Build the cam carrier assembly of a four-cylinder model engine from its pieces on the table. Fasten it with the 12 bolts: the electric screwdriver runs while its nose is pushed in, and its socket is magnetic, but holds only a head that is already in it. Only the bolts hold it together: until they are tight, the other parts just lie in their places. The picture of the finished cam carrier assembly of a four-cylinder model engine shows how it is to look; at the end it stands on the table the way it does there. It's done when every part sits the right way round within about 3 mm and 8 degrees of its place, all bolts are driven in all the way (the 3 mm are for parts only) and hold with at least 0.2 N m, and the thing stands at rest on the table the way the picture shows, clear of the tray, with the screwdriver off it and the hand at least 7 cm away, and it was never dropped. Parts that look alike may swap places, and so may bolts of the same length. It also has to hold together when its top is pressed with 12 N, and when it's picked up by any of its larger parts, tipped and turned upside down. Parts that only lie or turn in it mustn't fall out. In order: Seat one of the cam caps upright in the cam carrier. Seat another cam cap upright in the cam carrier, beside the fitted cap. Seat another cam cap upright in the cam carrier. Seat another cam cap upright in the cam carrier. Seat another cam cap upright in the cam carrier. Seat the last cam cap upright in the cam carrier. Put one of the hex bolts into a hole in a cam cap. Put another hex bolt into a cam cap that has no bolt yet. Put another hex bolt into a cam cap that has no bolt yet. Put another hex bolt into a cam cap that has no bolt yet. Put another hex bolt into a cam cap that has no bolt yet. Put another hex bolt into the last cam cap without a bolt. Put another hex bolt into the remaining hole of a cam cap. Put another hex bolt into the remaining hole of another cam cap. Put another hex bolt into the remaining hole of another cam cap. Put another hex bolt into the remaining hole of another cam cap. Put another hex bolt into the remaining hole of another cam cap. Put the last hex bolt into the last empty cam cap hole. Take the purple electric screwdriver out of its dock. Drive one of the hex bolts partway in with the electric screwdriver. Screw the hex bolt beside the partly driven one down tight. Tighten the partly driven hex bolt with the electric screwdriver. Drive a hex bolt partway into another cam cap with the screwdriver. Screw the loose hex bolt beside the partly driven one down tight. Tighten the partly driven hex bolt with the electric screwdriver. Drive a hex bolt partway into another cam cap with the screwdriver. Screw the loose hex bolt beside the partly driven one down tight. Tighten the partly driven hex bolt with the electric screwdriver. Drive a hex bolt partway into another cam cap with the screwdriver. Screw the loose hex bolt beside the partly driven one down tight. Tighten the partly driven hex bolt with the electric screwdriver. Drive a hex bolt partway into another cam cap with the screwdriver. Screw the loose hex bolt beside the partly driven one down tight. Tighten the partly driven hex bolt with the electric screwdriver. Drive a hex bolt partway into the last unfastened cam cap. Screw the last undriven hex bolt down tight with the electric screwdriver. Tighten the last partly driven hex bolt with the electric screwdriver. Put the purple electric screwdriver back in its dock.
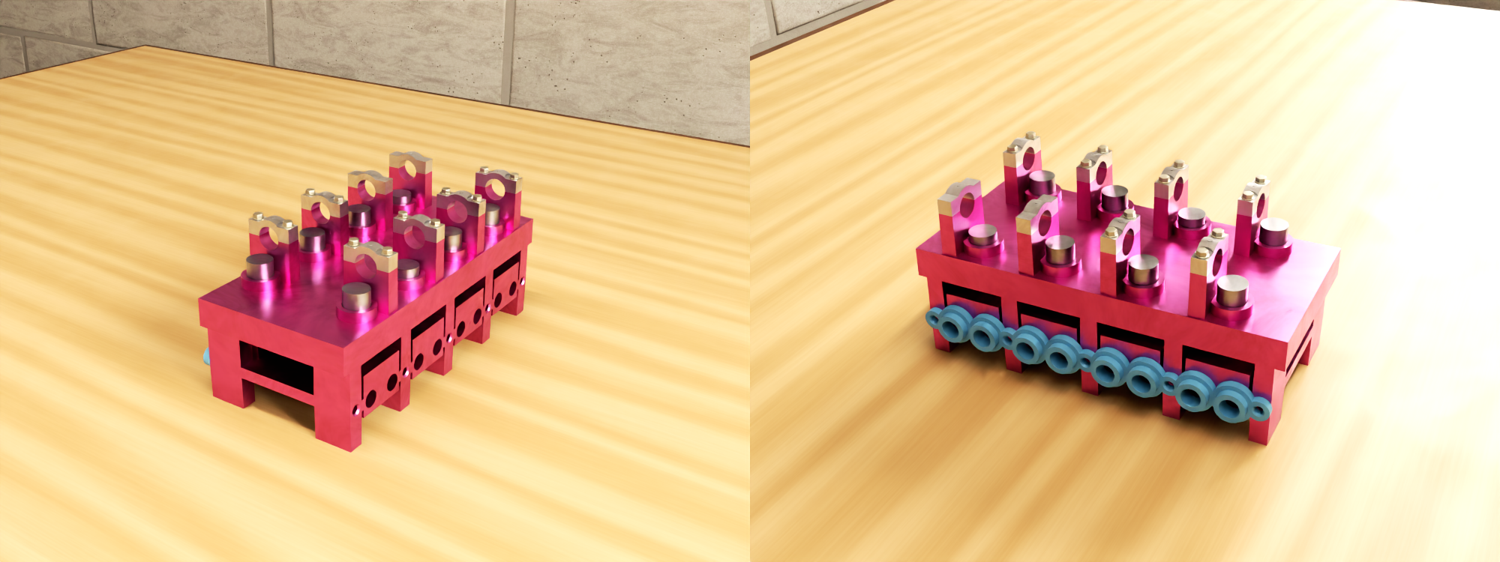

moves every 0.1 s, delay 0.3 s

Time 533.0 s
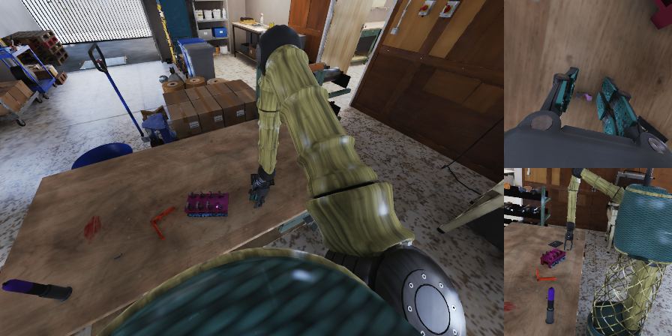C546 R509704379487599494457500590044e515527377 E473547

R499504500502500496500
R500503501501500498500
R500501500501500499489
R499500499
hold
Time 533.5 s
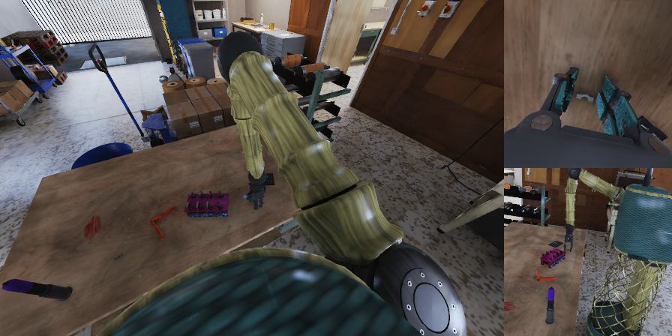C546 R509707379500600500457500590044e495530370 E473547

R500500500
R501500500500500500494
R500500500
hold
hold
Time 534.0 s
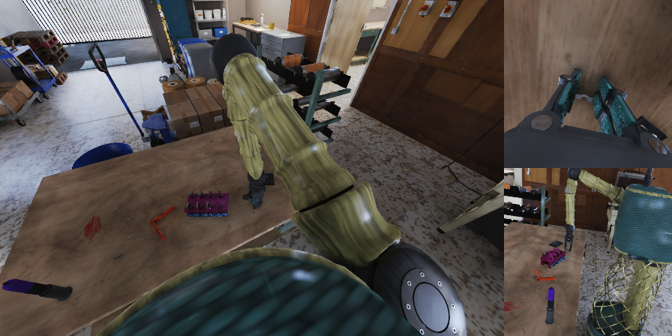C546 R508707378500600500457500590030e492530369 E473547

hold
hold
hold
hold
hold
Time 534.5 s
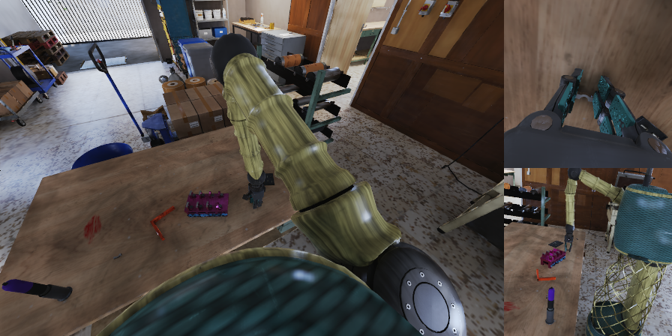C546 R508707379500600500457500590030e492530369 E473547

hold
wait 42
R500498500499500502500
R501496500499500505500
R502494500497500511500
R503493501496500517500e560494522
